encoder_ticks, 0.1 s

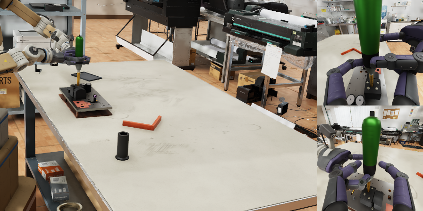R joints 28 33 -44 112 -12 -21 135, 499 -57 977, 70 70 -14, 71 -70 0, 41, tips 0 -30 146, 0 29 146. L joints 52 23 -73 89 -6 -6 145, 509 -61 948, 49 -85 -18, -87 -50 0, 27, tips 0 23 129, 0 -20 130. Torso joints 478. Base. Camera 833 -2004 1457, 2 94 -33, 100 1 8
2367,2423,1544,3324,1907,1810,3586,41,0,-30,146,0,29,146,2640,2306,1216,3063,1975,1976,3694,27,0,23,129,0,-20,130,478,0,0,2048

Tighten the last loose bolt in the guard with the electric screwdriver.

2376,2424,1544,3330,1892,1794,3601,42,0,-29,146,0,29,146,2641,2306,1216,3063,1975,1975,3695,13,0,7,121,0,5,115,478,0,0,2048
